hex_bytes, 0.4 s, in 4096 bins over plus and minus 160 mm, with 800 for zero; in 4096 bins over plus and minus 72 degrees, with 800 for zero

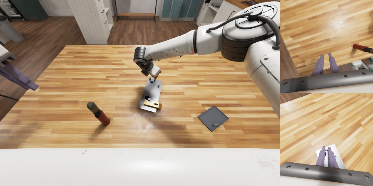R 100 453 457, 36 84 39, 70 4 -72, 11. L -442 292 238, 0 100 0, 99 0 -14, 20. Base. Head 0 55. Camera 524, 0 82 57, 100 0 0

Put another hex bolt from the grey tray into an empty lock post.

7ED803828800800800F22800800800800800800D76800800800800800
